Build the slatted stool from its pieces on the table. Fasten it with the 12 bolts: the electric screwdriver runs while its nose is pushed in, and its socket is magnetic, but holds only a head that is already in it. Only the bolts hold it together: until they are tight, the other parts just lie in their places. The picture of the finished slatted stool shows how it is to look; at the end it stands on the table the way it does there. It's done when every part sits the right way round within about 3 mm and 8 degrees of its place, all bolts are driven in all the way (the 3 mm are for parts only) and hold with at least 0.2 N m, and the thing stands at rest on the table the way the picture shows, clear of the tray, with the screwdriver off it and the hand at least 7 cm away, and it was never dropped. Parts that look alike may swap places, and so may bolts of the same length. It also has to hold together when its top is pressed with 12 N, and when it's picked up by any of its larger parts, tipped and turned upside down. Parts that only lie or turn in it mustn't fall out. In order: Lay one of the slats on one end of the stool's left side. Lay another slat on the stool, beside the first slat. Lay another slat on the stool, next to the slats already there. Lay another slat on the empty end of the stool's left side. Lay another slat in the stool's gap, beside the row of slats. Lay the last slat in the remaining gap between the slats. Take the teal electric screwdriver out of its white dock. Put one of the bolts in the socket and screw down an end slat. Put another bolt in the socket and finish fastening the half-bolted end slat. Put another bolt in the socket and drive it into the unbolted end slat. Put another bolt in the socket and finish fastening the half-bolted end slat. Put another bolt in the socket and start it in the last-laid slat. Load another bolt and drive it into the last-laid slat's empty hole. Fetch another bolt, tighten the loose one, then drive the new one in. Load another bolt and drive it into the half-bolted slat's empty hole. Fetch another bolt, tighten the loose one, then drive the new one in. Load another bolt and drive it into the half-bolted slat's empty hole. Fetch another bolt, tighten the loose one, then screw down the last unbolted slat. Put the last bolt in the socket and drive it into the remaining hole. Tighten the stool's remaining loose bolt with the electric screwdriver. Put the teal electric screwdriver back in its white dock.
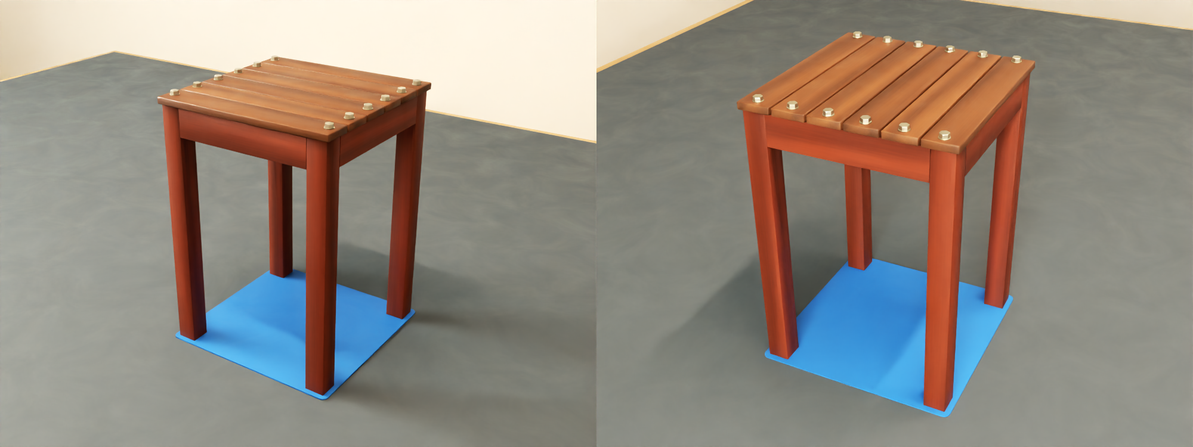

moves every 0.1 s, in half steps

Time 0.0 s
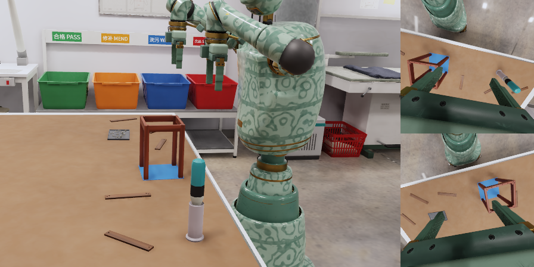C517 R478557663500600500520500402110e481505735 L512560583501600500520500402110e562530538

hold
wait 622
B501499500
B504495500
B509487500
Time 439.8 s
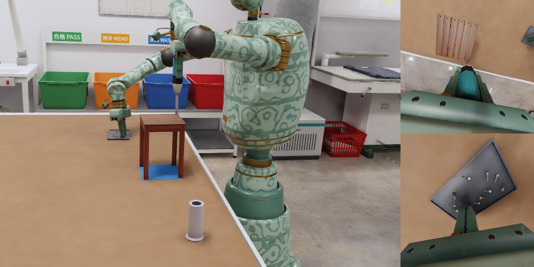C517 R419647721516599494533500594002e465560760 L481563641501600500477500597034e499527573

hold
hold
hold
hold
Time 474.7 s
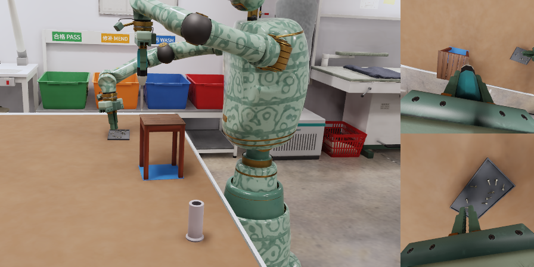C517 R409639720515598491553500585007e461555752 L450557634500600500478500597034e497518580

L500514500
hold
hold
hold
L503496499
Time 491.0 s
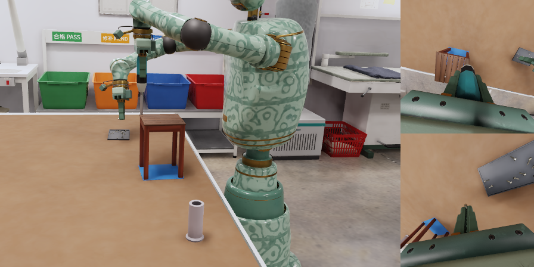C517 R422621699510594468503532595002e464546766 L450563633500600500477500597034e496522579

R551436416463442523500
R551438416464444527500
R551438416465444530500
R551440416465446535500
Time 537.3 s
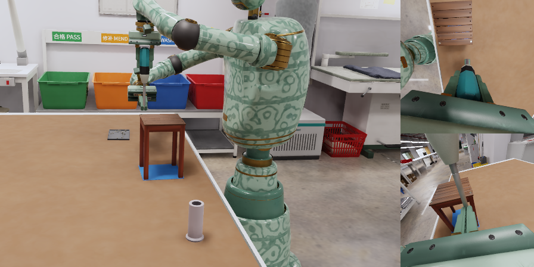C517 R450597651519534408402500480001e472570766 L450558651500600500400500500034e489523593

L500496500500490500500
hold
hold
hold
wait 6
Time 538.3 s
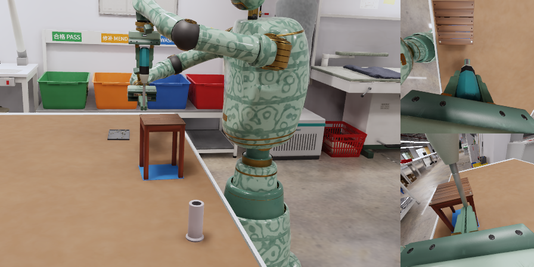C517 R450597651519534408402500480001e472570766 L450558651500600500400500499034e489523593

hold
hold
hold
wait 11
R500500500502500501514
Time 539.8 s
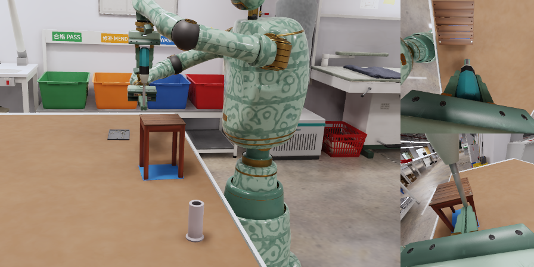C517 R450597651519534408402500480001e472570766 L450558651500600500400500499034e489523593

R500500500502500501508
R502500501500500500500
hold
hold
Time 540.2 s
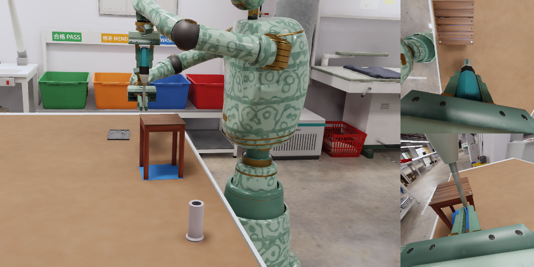C517 R450597651519534408402500480008e472569766 L450558651500600500400500499034e489523593

R500498504 L503494499
R497500512502500501500 L503488499
R490508528510500502500 L511484490
R478520545520500505500 L526484477
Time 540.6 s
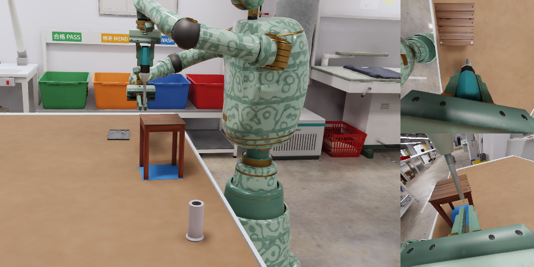C517 R448598655519539410402500480008e472568768 L451556650500600500400500499034e490522593

R467538558534500507500 L542488460
R459552567547500508500 L555490446
R455558576553500509500 L561492438
R457560581557500510500 L565494435
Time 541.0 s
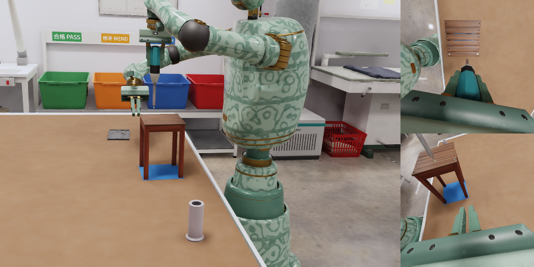C517 R439609670515567427402501480008e469558770 L462555638500600500400500499034e496523580

R456560583559502511500 L568496436
R452560582559502511500 L570498437
R451560583557500510500 L570498437
R452558586556500512500 L568496436
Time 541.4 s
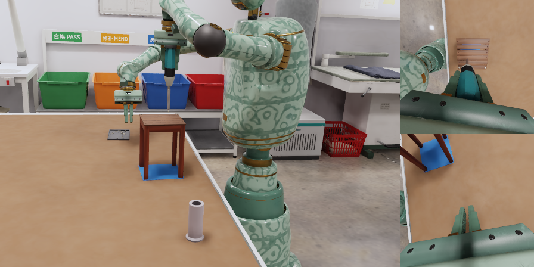C517 R429622688509591459402502481008e465549766 L476555625500600500400500499034e506525566

R452558588558502513500 L565494437
R454556587558502513500 L563494438
R455554585556502512500 L551494450
R456550579554500511500 L537496466
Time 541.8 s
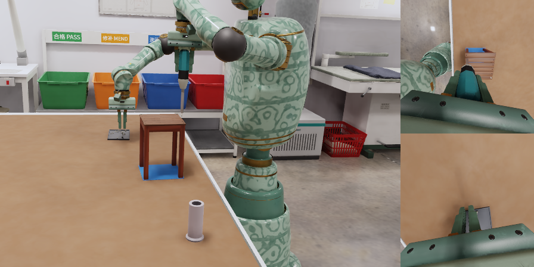C517 R419634706501600497401500483008e461546758 L487555614500600501400500499034e519526555

R464542565544500509500 L521496483
R475530546530500507500
R489516526517500506500
R498506510
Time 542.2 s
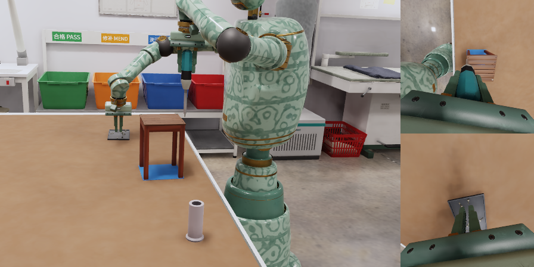C517 R415639714496599517401499483008e460547750 L489555612500600500400500499034e522526553

R500500500502500501500
R501500498
hold
hold
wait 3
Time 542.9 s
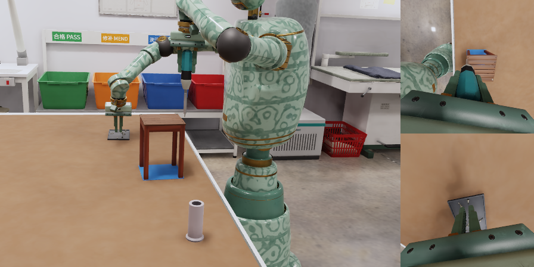C517 R415639714496599517401499483008e460547749 L489555612500600500400500499034e522526553

hold
hold
R502498501
hold
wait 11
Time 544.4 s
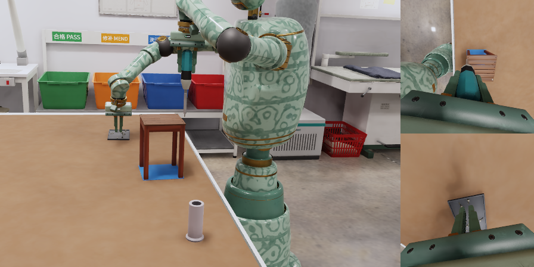C517 R415639714496599517401499483008e460547749 L489555612500600500400500499034e522526553

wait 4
L500502500
L500512500
L498518499
L499518497
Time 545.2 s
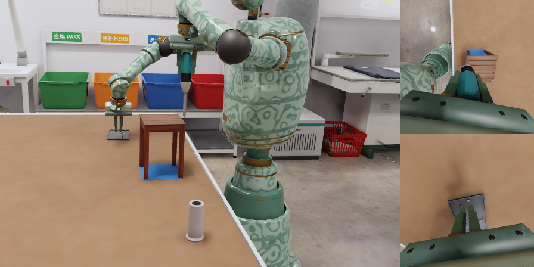C517 R415639714496599517401499483008e460547749 L489557612500600500400500499034e522527553

L499512497
L500504500
hold
hold
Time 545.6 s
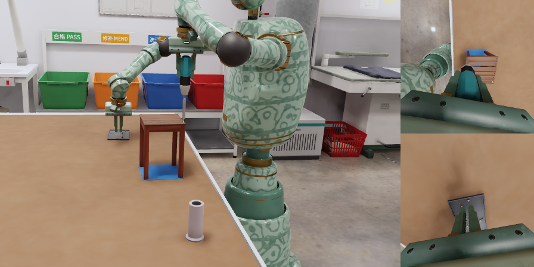C517 R415639714496599517401499483008e460547749 L488559612500600500400500499034e522529552

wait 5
L502498501
L502500501
L500502500
L498500499
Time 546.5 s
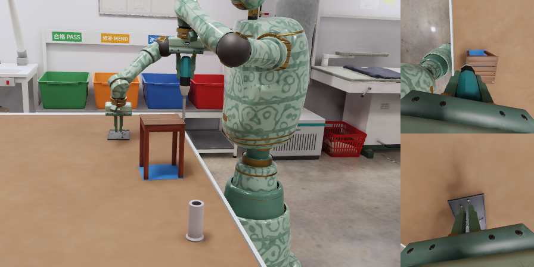C517 R415639714496599517401499483008e460547749 L488560612500600500400500499034e522529552

L501498498
hold
L504496502
L503498503
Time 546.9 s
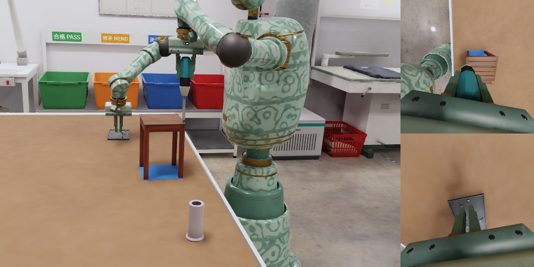C517 R415639714496599517401499483008e460547749 L488560611500600500400500499034e523529552

hold
L500498500
L501498498
L502500501
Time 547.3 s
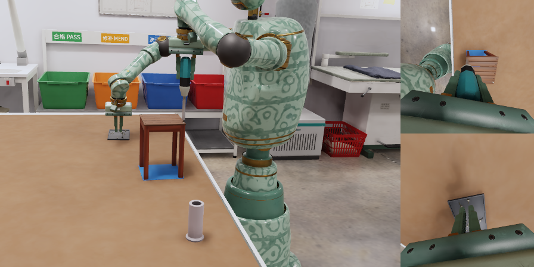C517 R415639714496599517401499483008e460547749 L488560612500600500400500499034e523529552

hold
hold
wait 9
L500498500
L500500500
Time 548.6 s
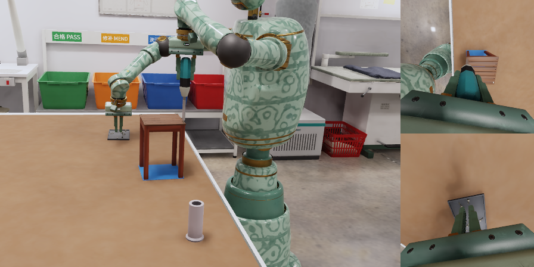C517 R415639714496599517401499483008e460547749 L488561612500600500400500499034e522530552

L502502501
L502502501
hold
L502500501
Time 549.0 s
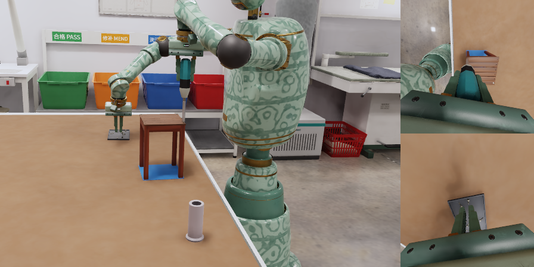C517 R415639714496599517401499483008e460547749 L488562612500600500400500499034e522530552

hold
hold
L500498500
hold
hold
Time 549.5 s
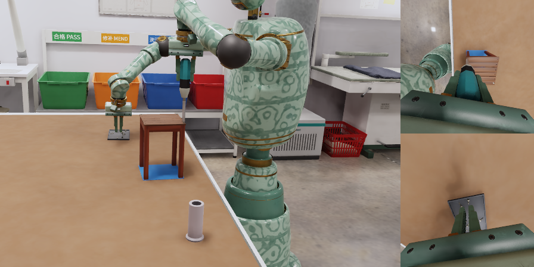C517 R415639714496599517401499483008e460547749 L488562612501600500400501499034e522530552

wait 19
R500500500 L502502501
R499502502 L502504501
R499506502500502500500 L502508501
R497508501 L500510500
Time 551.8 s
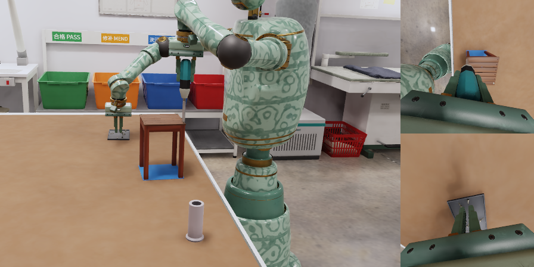C517 R414640714497599517401499484008e460548749 L488562612500600500400500499034e523530552

R497508501500504500500
R498508504 L500506500
R498508504500504500500 L502506501
R497508501
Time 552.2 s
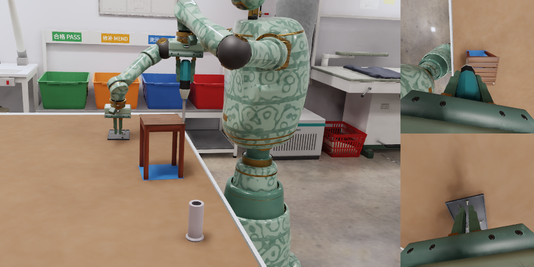C517 R414642715497599517401499487008e460550748 L488563612500600500400500498034e523531552

R498508499500504500500
R497508501
R499508502500502500500
R499508502500502500500
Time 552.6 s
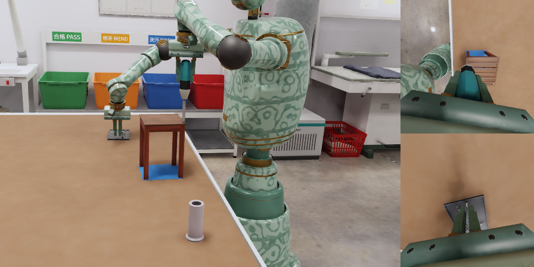C517 R414644715498599517401500488008e460551747 L488563612500600500400500498034e523531552

R499510502
R499510502
R499510502 L500506500
R498508504
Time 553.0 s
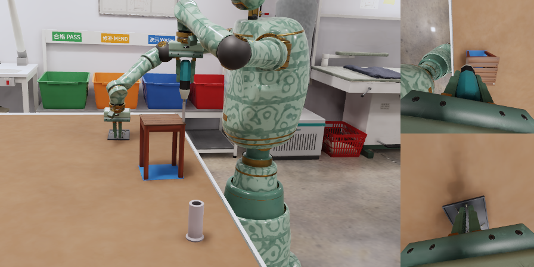C517 R413646716498599517401500489008e461553746 L488563612500600500400500498034e523531552

R499506502
R500504500 L502506501
R500502500
hold
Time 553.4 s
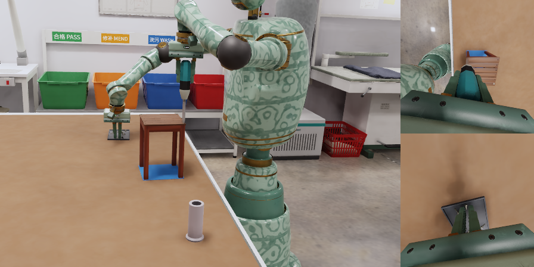C517 R413647716498599517401500489008e461554746 L488563612500600500400500498034e523531552

L500506500
R502500501500502500492
hold
hold
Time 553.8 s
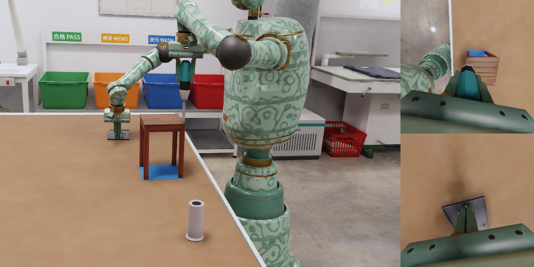C517 R413647716498599517401500490001e461554746 L488563612500600500400500498034e523531552

hold
hold
L502506501
hold
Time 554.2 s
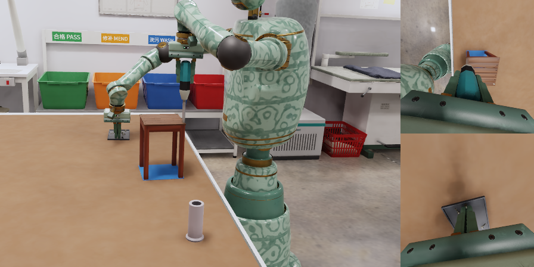C517 R413647716498599517401500490002e461554746 L488563612500600500400500498034e523531552

hold
L501506498
hold
hold
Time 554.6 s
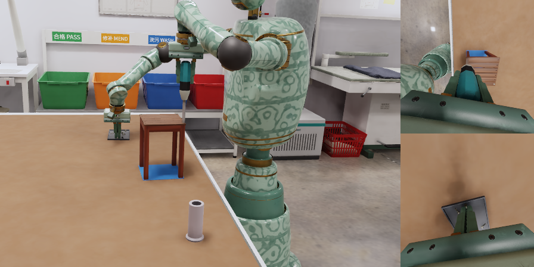C517 R413647716498599517401500490002e461554746 L488564612500600500400500499034e523531552

hold
hold
hold
hold
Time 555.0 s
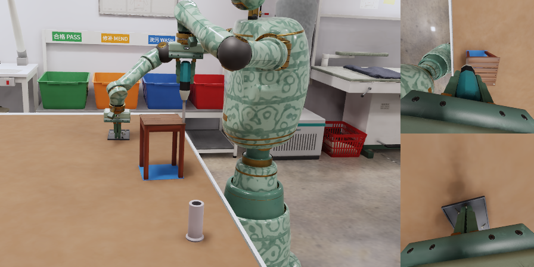C517 R413647716498599517401500490002e461554746 L488564612500600500400500498034e523531552

hold
hold
hold
hold
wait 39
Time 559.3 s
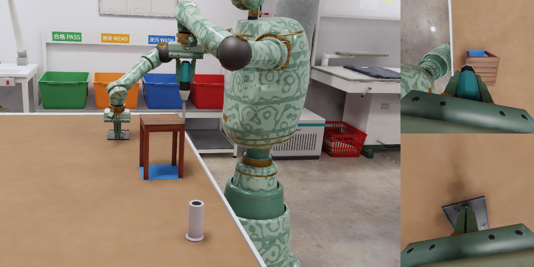C517 R413647716498599517401500490002e461554746 L488564612500600500400500499034e523531552

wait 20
R500496500
R501490498 L502502501
R502474496 L503500499
R503454493 L501500498
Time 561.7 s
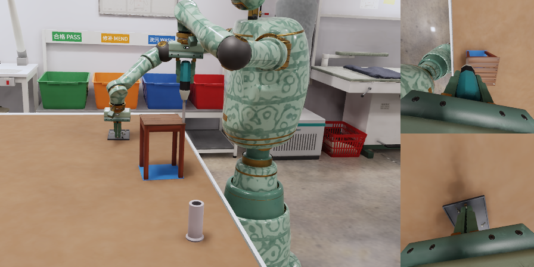C517 R413645716498599517401499490002e460552747 L488563612500600500400500499034e523531552

R508438482494500499500
R515432467487500499500
R524432452478500499500
R534436434470502498500
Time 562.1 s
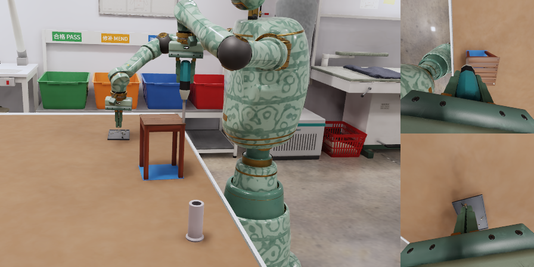C517 R416632709497600508401498490002e460543753 L488563611500600501400500499034e523531552

R540438421464502497500
R541438418462502496500
R541436418462502496500
R541438418462502496500
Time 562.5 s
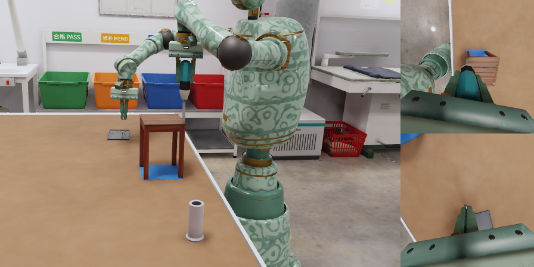C517 R425618693499599483400498492002e461540760 L488563612500600501400500499034e523531552

R542440416461502498500
R542440416461502498500
R543438414462502496500
R543438414460500495500
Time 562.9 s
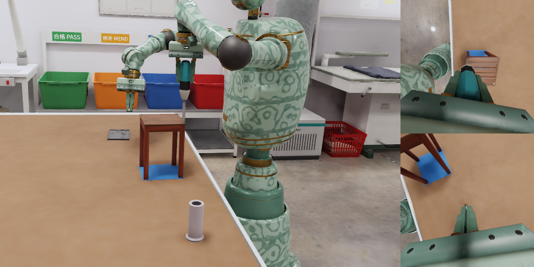C517 R433606675500591458400497494002e463541763 L488563612500600500400500499034e523531552

R543438414460500497500
R543438419461502498500e499514502
R546446418462502496500
R548462414460502495500
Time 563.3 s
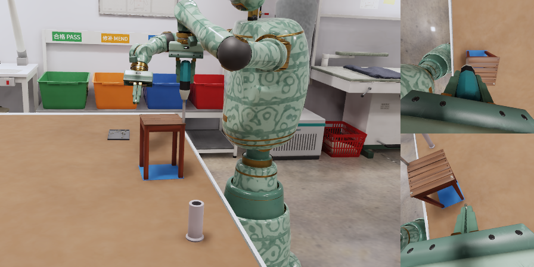C517 R442593658501576435400498496002e462544763 L488563612500600500400500498034e523532552

R549480410460500495500
R550494408462500496500
R546508418467502496500
R537518433473502497500
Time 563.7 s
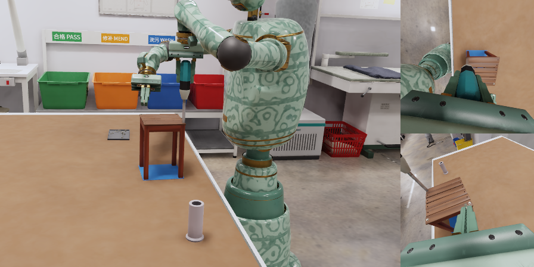C517 R452591640503557418400500496002e462555756 L488563611500600501400500499034e523532552

R525526454483500499500
R513528475491500500500
R507524490
R501514498
